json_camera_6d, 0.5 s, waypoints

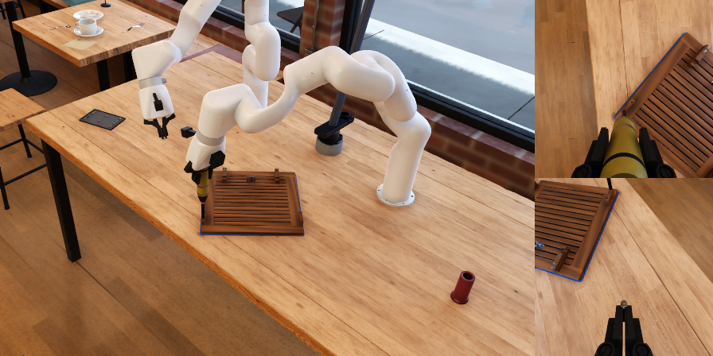R -349 -154 1826, 22 97 11, -94 24 -24, 2. L -184 -14 1553, -23 65 73, 74 -37 56, 33. Camera 1137, 6 -80 -60
{"right": {"position": [-0.349, -0.154, 1.826], "rotation": [0.259, 0.053, -0.964, -0.940, 0.243, -0.239], "gripper": 0.002}, "left": {"position": [-0.184, -0.014, 1.553], "rotation": [-0.636, -0.663, 0.395, 0.738, -0.371, 0.564], "gripper": 0.033}}

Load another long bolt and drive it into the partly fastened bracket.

{"right": {"position": [-0.335, -0.147, 1.817], "rotation": [0.425, -0.019, -0.905, -0.873, 0.258, -0.415], "gripper": 0.000}, "left": {"position": [-0.184, -0.009, 1.557], "rotation": [-0.636, -0.662, 0.396, 0.738, -0.371, 0.564], "gripper": 0.000}}
